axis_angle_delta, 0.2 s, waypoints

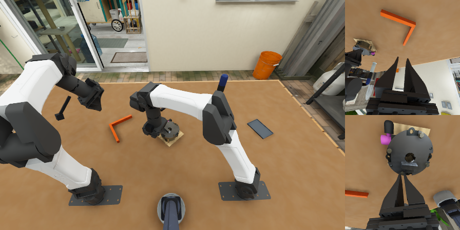R 320 38 839, -8 -2 -100, -48 -88 6, 8. L 372 322 944, 32 -39 -87, 78 63 1, 21. Camera -82 -2 1403, 66 -2 -75, -3 -100 0

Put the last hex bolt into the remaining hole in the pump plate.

right position: -0.2 0.2 0.0; rotation: -0.60 -0.80 -0.04 7.6; gripper: 0.4
left position: 0.0 0.0 0.0
